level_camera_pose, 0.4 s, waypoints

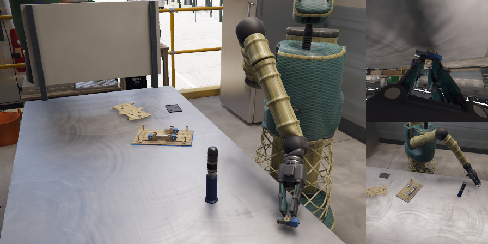R 325 688 908, -27 56 -79, 86 -23 -45, 17. Base. Camera 750, 0 39 92, 100 1 0
R581672477473556421586477455017 B500500500

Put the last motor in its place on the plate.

R590652498483564425564450443000
